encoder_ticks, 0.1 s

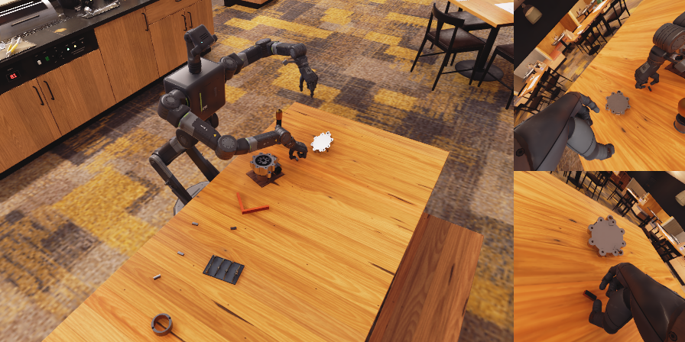R joints 67 -3 -82 61 54 -49 14, 520 170 20, 0 0 -100, 60 80 0, 11, tips 17 29 106, 18 65 108, 6 43 74, -10 41 66, -22 39 60. L joints 65 86 -44 111 92 -70 4, 430 403 281, 0 0 -100, -94 34 0, 45, tips 15 -6 124, 15 -88 125, 6 -44 74, -10 -40 66, -21 -39 60. Torso joints 275. Base. Camera 1228 -1264 1383, -42 61 -67, 83 55 -2
2806,2013,1116,2745,2663,1491,2207,11,17,29,106,18,65,108,6,43,74,-10,41,66,-22,39,60,2783,3031,1543,3305,3091,1254,2095,45,15,-6,124,15,-88,125,6,-44,74,-10,-40,66,-21,-39,60,275,0,0,2048

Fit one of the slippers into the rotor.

2811,2010,1082,2729,2677,1520,2215,11,18,29,106,18,65,108,6,43,73,-10,41,66,-21,39,60,2784,3031,1543,3305,3092,1253,2095,45,15,-6,124,15,-88,125,6,-44,74,-10,-40,66,-21,-39,60,275,0,0,2048
